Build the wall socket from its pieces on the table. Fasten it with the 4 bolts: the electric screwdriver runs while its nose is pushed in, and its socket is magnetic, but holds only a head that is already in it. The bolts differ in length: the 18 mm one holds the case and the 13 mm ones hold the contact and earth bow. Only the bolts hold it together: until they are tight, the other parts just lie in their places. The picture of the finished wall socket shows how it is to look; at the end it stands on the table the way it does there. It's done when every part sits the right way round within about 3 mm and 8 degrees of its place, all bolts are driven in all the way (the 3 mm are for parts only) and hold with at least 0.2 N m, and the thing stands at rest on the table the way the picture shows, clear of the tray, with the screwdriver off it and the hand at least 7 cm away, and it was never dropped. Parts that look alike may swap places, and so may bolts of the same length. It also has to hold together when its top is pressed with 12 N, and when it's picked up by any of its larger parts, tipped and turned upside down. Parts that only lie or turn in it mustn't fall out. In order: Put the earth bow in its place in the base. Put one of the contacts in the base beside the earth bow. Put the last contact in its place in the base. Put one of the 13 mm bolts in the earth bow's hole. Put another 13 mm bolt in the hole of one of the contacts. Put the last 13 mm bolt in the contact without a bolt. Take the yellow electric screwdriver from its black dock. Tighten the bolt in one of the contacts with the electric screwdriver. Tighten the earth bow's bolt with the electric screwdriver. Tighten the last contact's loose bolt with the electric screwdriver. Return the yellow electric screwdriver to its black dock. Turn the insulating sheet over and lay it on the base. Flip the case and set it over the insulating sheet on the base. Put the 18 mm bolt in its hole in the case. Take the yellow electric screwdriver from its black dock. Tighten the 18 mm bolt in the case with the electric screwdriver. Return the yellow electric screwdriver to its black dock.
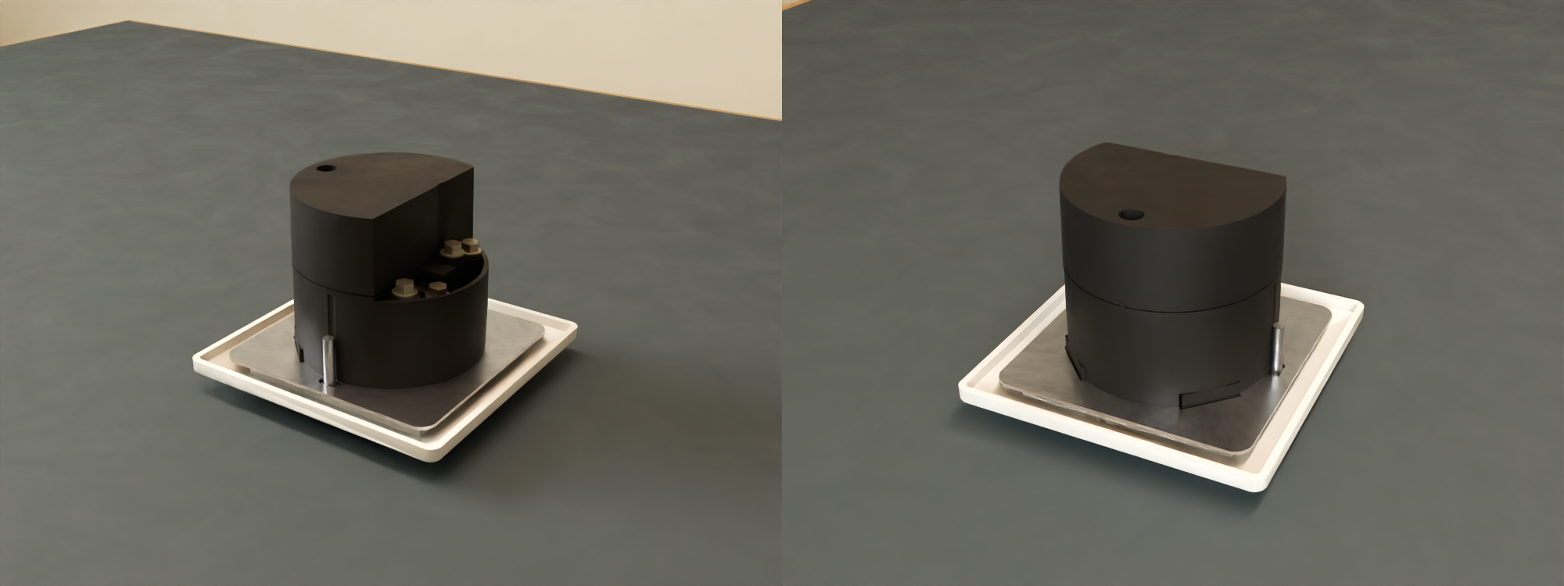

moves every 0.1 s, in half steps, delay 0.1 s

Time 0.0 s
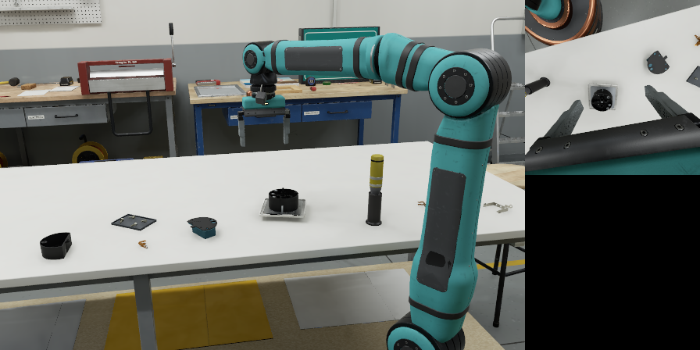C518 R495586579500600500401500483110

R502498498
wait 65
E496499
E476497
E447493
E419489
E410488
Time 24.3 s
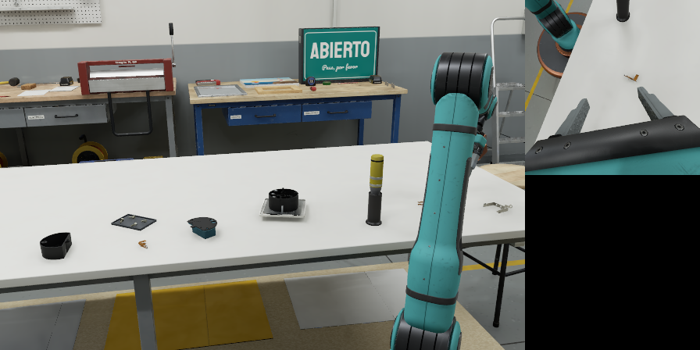C518 R646623617457584468439499579086

R616550492493522510500
R608556478494522508500
R600560468495520509500
R592560460496518507500
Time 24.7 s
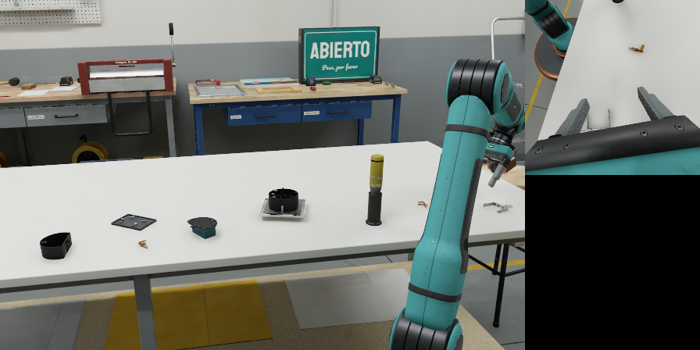C518 R666631617448580471450499587086

R574550463497512505500
R554538469496508503500
R529520481497504501500
R514508489
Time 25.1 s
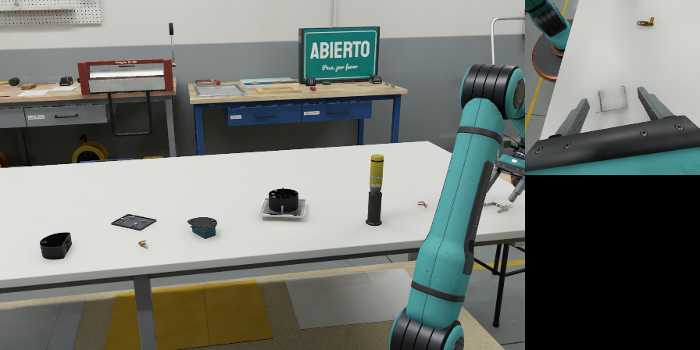C518 R680641611442577474458500591086

R504500495
hold
hold
hold
hold
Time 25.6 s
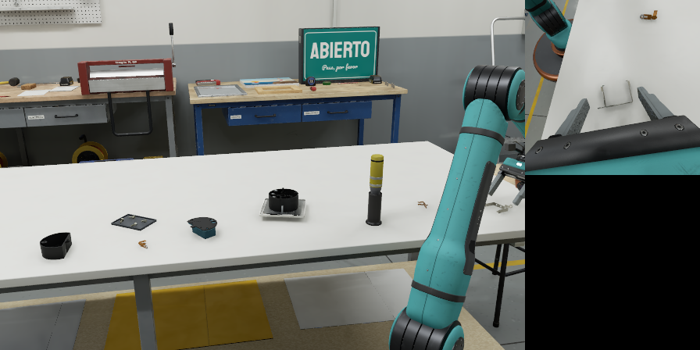C518 R682642610442577474459500591086

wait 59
R498500499
R500504500
R502512501502502501496
R504520502
R504526502502502501497
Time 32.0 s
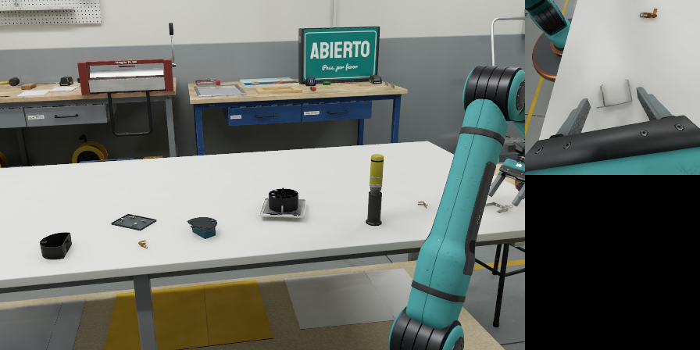C518 R682644610442577474459500591082

R502528501501500498496
R500524500
R499516497
hold
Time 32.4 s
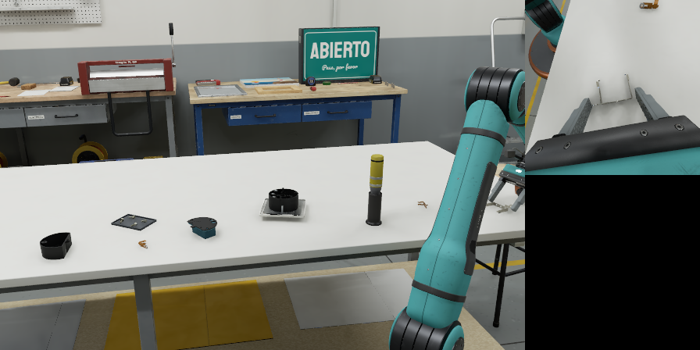C518 R682649611442577474459500591078

hold
hold
R498498499502500501497
hold
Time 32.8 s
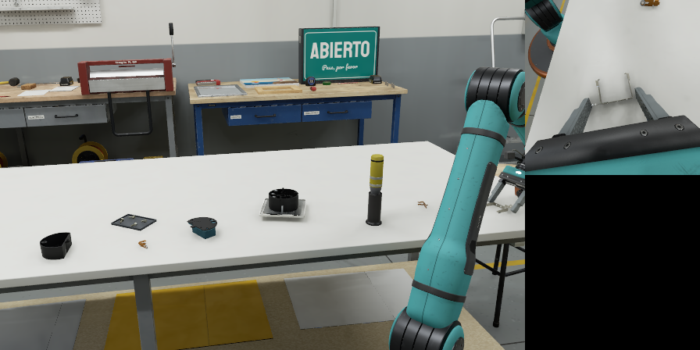C518 R682649611442577474459500591078

R499498497500500500497
hold
R499498497500500500497
hold
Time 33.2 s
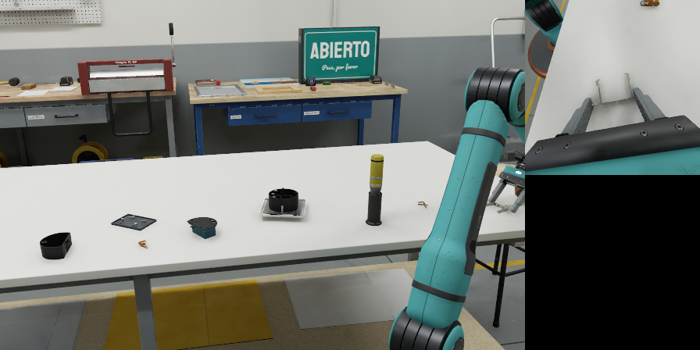C518 R682649611442577475459499591069

R498498499500500500497
hold
R499494497500500500497
R499488497500500500497
R502478496500500500497
R499466497500500500497
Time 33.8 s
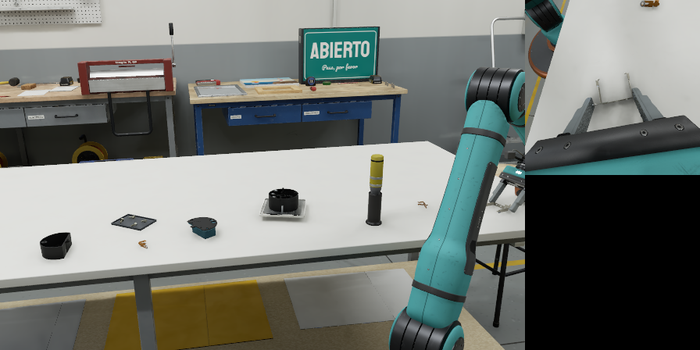C518 R682649610441577474459499591068

R499462497500500500497
R496466498500500500497
R498474499500500500497
R498484499500500500497
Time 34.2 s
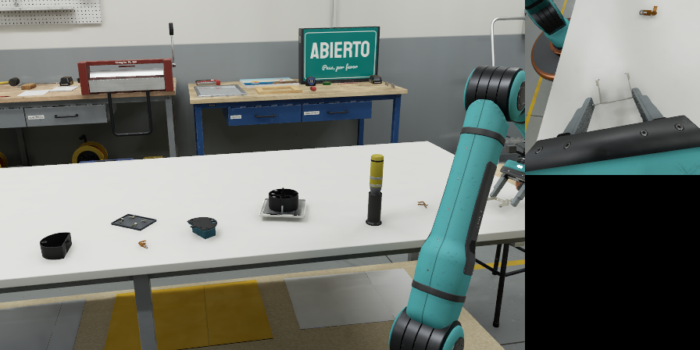C518 R682643610442577474459500591068

R499492497500500500497
R499496497500500500497
R499496497502500501497
R499496497502500501497
hold
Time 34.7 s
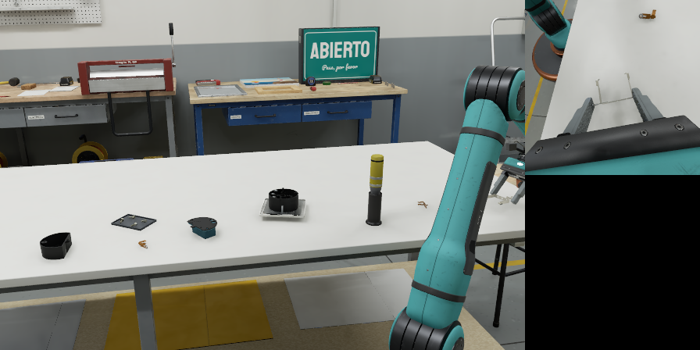C518 R683642610441577474459500591068

hold
R498498499501500498497
R498498499501500498497
R498496499500500500497
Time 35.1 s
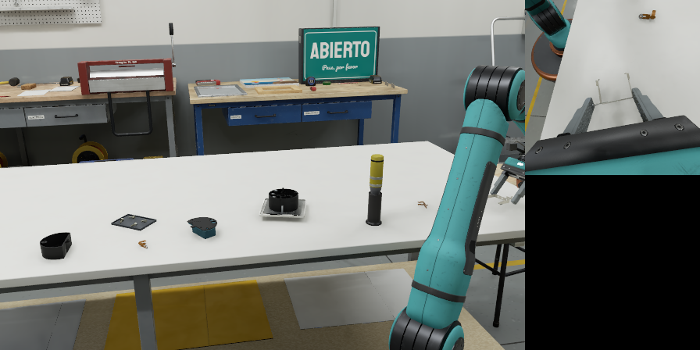C518 R683642610441577475459499591068

R499496497500500500497
R499496497500500500497
R499498497500500500497
R498498499500500500497
hold
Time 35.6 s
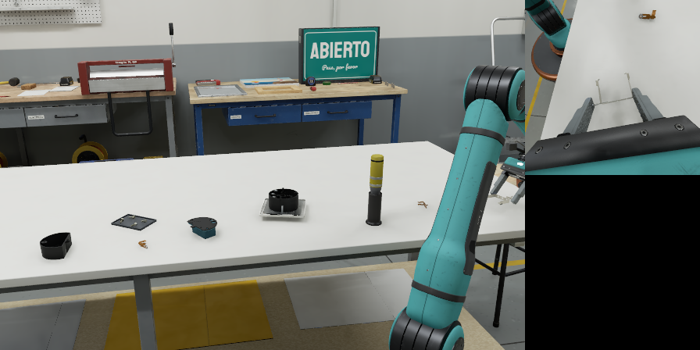C518 R682642610441577475459499591068

hold
R499496497
hold
hold
R499498497500500500497
hold
hold
R498496499
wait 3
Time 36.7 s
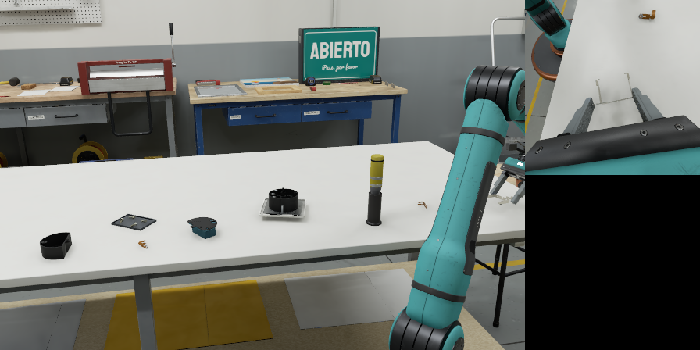C518 R683642610441577475459499591068

R499498497500500500497
R499498497500500500497
R499498497500500500497
R499496497500500500497
hold
hold
R498498499501500498497
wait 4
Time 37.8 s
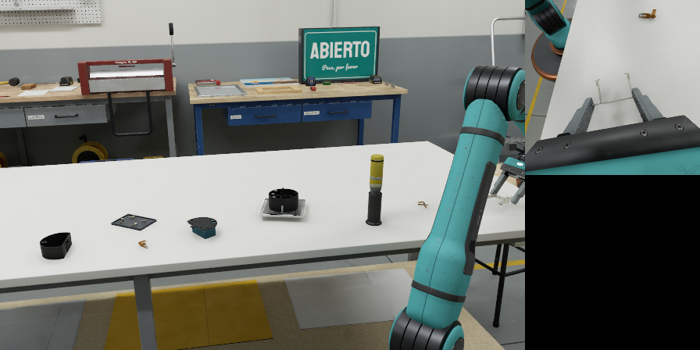C518 R683642610442577475459499591068

R499496497500500500497
R499496497500500500497
R499496497500500500497
R498496499500500500497
hold
hold
R499498497
hold
hold
R499496497500500500497
hold
hold
R498498499500500500497
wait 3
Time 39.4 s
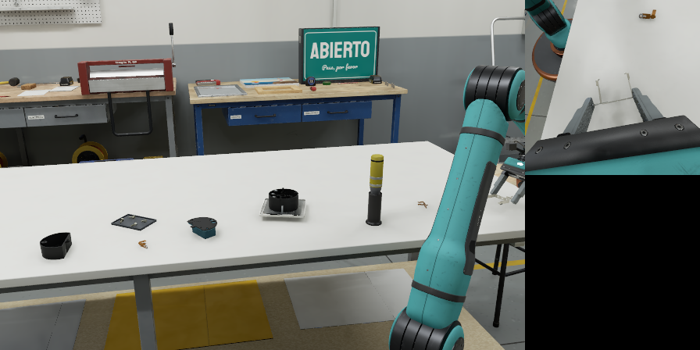C518 R682642610442577474459500591068

hold
R499496497502500501497
R499496497502500501497
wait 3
R498498499500500500497
R498498499500500500497
hold
hold
